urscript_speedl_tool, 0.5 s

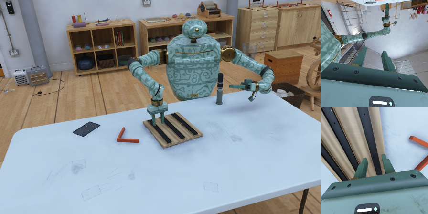R -56 809 1378, -1 100 0, -91 -1 -42, 41. L 411 683 1560, -99 -11 -12, 15 -31 -94, 43. Base. Camera 893, -2 46 89, 100 5 0

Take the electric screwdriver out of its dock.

speedl(in_tool([-0.001, 0.003, -0.071, 0.00, 0.00, 0.00]), a=5) # right
rq_move(160) # right
speedl(in_tool([0.000, 0.000, 0.000, 0.00, 0.00, 0.00]), a=5) # left
rq_move(155) # left
set_base([0.000, 0.000, 0.000])
